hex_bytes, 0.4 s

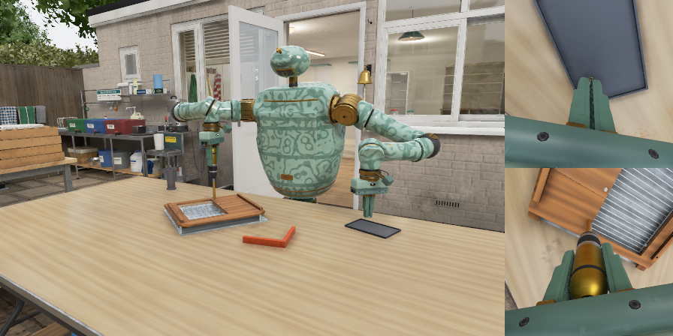R -159 233 1351, 0 100 0, -42 0 -91, 30. L 381 382 1128, 0 100 0, -99 0 -15, 2. Base. Camera 1182, 0 19 98, 100 2 0

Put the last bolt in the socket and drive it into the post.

99E7E7672800800800D6F75E8EA6A373C6E0479FF2800800800
